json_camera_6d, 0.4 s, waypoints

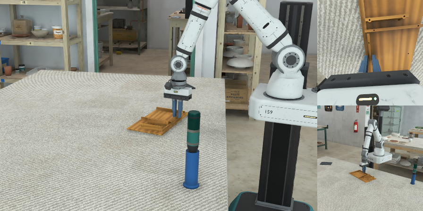R 80 38 1718, -2 96 29, -91 -13 40, 12. Base. Camera 1335, 1 -95 -30
{"arm": {"position": [0.080, 0.038, 1.718], "rotation": [-0.417, 0.255, -0.872, -0.909, -0.135, 0.395], "gripper": 0.012}, "base": [0.000, 0.000, 0.000]}

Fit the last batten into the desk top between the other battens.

{"arm": {"position": [0.080, 0.040, 1.718], "rotation": [-0.417, 0.255, -0.872, -0.909, -0.135, 0.395], "gripper": 0.006}, "base": [0.000, 0.000, 0.000]}
